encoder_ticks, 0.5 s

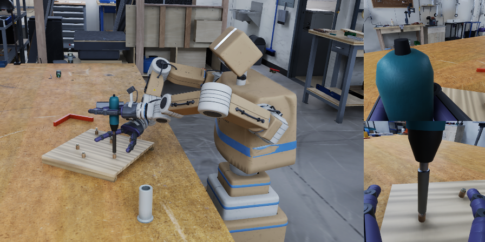R joints 115 6 -126 94 9 -36 -153, 578 94 847, 70 68 -20, 70 -71 0, 126, tips 0 -75 146, 0 74 147. L joints 130 23 -122 107 -9 -51 -139, 626 61 974, 92 -38 -5, -38 -92 0, 0, tips 0 -22 143, 0 -30 157. Torso joints 253. Base. Camera 674 1410 1440, -24 -90 -35, -97 24 5
3354,2120,618,3119,2146,1633,306,126,0,-75,146,0,74,147,3532,2306,655,3268,1942,1471,469,0,0,-22,143,0,-30,157,253,0,0,2048

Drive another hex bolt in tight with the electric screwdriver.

3354,2120,618,3117,2146,1634,307,126,0,-74,146,0,74,147,3525,2302,649,3266,1953,1468,463,0,3,-57,109,-3,26,139,253,0,0,2048
